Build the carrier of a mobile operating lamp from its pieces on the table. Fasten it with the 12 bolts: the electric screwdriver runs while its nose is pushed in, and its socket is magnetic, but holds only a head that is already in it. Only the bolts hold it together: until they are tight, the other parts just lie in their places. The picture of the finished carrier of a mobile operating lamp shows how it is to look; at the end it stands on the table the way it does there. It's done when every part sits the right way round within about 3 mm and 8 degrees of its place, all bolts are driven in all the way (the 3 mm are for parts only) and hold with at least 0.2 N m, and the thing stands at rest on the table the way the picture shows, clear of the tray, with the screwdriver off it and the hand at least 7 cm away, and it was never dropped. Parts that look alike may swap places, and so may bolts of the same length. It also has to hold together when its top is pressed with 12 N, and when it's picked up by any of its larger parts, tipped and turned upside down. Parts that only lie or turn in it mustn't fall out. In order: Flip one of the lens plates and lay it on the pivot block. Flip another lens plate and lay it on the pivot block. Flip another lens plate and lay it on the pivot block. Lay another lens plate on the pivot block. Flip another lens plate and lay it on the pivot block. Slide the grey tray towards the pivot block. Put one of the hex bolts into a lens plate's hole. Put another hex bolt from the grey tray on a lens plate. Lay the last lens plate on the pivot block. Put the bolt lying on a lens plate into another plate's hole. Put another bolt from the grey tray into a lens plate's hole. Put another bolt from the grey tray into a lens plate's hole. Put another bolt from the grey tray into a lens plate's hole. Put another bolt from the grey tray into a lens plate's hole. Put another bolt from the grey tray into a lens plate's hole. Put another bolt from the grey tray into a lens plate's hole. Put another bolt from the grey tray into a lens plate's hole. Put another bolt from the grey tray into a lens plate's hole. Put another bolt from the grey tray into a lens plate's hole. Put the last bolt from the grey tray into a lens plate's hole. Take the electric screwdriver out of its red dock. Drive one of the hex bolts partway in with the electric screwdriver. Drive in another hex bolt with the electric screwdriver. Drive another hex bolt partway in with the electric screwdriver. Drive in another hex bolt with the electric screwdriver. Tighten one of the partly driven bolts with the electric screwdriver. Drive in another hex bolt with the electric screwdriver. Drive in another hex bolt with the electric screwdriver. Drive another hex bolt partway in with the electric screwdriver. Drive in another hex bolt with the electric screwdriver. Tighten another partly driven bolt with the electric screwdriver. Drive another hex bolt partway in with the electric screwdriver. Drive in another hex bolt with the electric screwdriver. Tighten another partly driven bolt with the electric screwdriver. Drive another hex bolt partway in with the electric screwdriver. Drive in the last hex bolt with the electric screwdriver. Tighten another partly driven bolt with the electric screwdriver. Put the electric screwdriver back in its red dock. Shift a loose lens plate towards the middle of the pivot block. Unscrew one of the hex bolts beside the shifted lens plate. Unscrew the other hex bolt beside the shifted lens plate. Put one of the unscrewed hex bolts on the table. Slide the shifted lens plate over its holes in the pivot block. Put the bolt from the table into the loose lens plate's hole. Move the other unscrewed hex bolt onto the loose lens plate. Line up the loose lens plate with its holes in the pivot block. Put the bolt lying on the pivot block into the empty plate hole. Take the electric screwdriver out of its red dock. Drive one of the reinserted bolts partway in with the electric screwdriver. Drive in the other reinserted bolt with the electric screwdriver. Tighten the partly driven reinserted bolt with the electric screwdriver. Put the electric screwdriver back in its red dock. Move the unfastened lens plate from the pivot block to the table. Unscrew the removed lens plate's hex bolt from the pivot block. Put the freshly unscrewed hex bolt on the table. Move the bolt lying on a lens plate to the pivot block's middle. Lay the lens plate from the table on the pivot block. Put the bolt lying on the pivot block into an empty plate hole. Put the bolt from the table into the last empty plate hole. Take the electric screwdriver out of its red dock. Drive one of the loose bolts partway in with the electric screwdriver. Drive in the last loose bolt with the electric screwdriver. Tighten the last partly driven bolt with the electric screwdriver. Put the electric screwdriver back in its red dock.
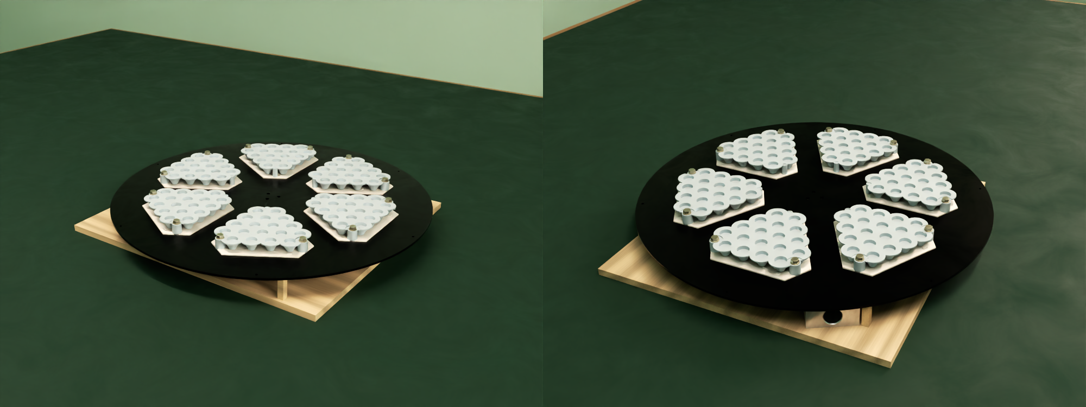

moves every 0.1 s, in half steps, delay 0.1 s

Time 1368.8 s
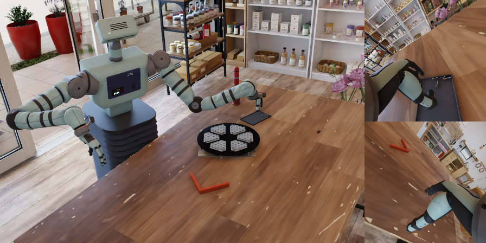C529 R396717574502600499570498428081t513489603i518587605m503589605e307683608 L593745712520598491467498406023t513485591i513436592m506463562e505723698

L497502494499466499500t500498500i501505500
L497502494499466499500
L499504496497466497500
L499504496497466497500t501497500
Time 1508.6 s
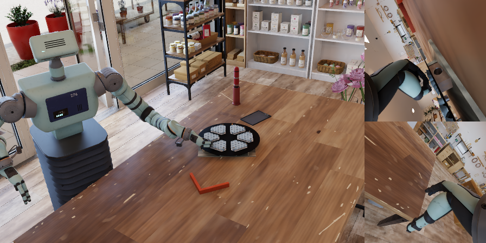C529 R336717522502600499568498427081t513489603i518587605m503589605e248683557 L520742627588536531464508593000t514464589i516458590m506463558e436734700

L499498501t500505501i499495502m500500502
Lm499500504
hold
Li500499500
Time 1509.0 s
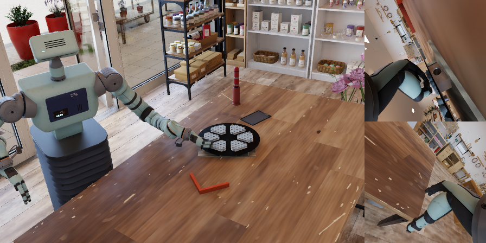C529 R336717522502600499568498427081t513489603i518587605m503589605e248683557 L520743627588536531464508593000t514468590i515453592m505464562e436734700

hold
hold
hold
hold
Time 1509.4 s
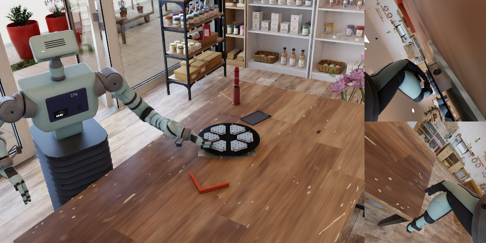C529 R336717522502600499568498427081t513489603i518587605m503589605e248683557 L520743627588536531464508593000t514469590i516453592m505463563e436734700

hold
L499498501
L496498501
hold
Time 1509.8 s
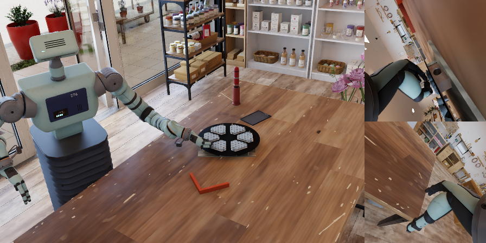C529 R336717522502600499568498427081t513489603i518587605m503589605e248683557 L519743627588536531464508593000t514469590i516453592m505463563e436735700

L499496501
hold
hold
hold
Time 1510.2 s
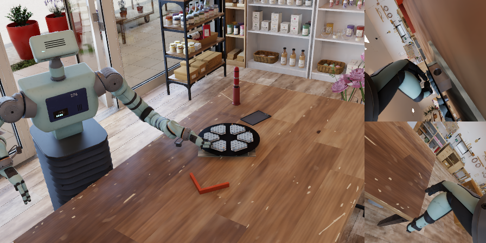C529 R336717522502600499568498427081t513489603i518587605m503589605e248683557 L519743627588536531464508593000t514469590i516453592m505463563e436735700

hold
hold
hold
hold
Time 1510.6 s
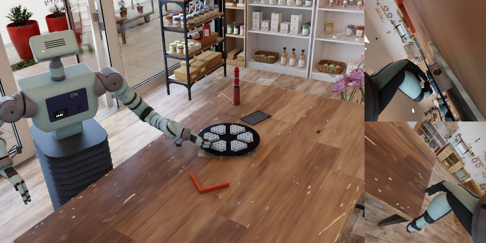C529 R336717522502600499568498427081t513489603i518587605m503589605e248683557 L519743627588536531464508593000t514469590i516453592m505463563e436735700

hold
hold
hold
hold
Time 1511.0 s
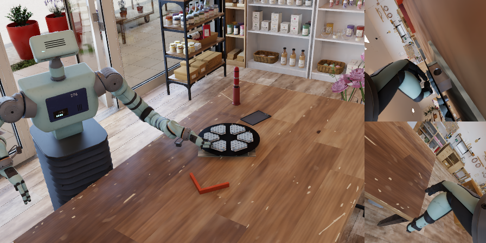C529 R336717522502600499568498427081t513489603i518587605m503589605e248683557 L519743627588536531464508593000t514469590i516453592m505463563e436735700

hold
hold
hold
hold
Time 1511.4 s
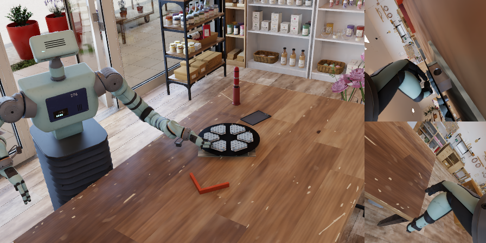C529 R336717522502600499568498427081t513489603i518587605m503589605e248683557 L519743627588536531464508593000t514469590i516453592m505463563e436735700

hold
hold
hold
hold
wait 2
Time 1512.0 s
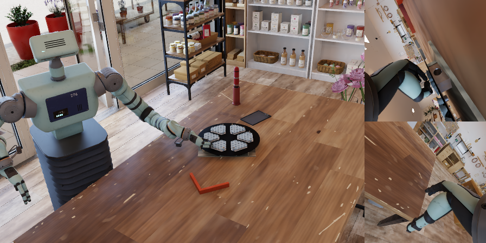C529 R336717522502600499568498427081t513489603i518587605m503589605e248683557 L519743627588536531464508593000t514469590i516453592m505463563e436735700

hold
hold
hold
hold
